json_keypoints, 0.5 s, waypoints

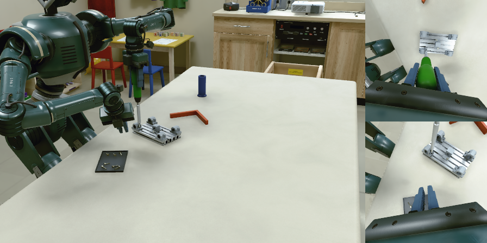R 364 -107 92, -11 54 -83, 89 42 15, 10. L 348 42 221, 0 0 -100, 87 -50 0, 36. Base. Camera 1052 -1245 682, -34 85 -39, 93 37 -1
{"right": {"points": [377.1, -171.7, 192.2, 350.3, -113.2, 89.9, 376.8, -100.7, 94.4]}, "left": {"points": [348.1, 41.9, 341.3, 372.7, 28.4, 221.3, 324.0, 56.4, 221.3]}, "base": [0.0, 0.0, 0.000]}

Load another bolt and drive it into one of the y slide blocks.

{"right": {"points": [374.8, -157.2, 200.4, 354.7, -139.1, 82.5, 378.2, -120.9, 85.1]}, "left": {"points": [348.2, 42.3, 339.5, 368.4, 30.8, 219.5, 328.4, 53.8, 219.5]}}
